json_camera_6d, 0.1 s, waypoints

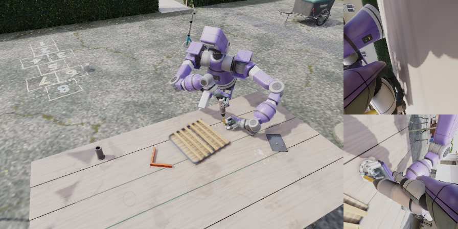R 333 -26 1375, 8 98 -19, 96 -2 29, 0, tips 70 93 79, 21 41 88, 5 39 75, -13 43 48. L 369 83 1537, -89 37 28, 2 64 -77, 0, tips 18 -41 106, 19 -52 107, 7 -45 63, -10 -43 56. Base. Camera 1063, -1 -76 -64
{"right": {"position": [0.333, -0.026, 1.375], "rotation": [-0.284, 0.208, 0.936, 0.955, -0.022, 0.294], "gripper": 0.000, "thumb": [0.070, 0.093, 0.079], "index": [0.021, 0.041, 0.088], "middle": [0.005, 0.039, 0.075], "ring": [-0.013, 0.043, 0.048]}, "left": {"position": [0.369, 0.083, 1.537], "rotation": [0.460, 0.673, 0.580, 0.023, 0.644, -0.765], "gripper": 0.000, "thumb": [0.018, -0.041, 0.106], "index": [0.019, -0.052, 0.107], "middle": [0.007, -0.045, 0.063], "ring": [-0.010, -0.043, 0.056]}, "base": [0.000, 0.000, 0.000]}

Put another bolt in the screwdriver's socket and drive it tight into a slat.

{"right": {"position": [0.331, -0.029, 1.374], "rotation": [-0.286, 0.204, 0.936, 0.955, -0.021, 0.296], "gripper": 0.000, "thumb": [0.065, 0.095, 0.081], "index": [0.021, 0.039, 0.081], "middle": [0.005, 0.041, 0.069], "ring": [-0.012, 0.046, 0.047]}, "left": {"position": [0.370, 0.083, 1.538], "rotation": [0.465, 0.667, 0.582, 0.026, 0.646, -0.763], "gripper": 0.000, "thumb": [0.018, -0.045, 0.103], "index": [0.019, -0.048, 0.104], "middle": [0.007, -0.045, 0.064], "ring": [-0.010, -0.043, 0.056]}, "base": [0.000, 0.000, 0.000]}
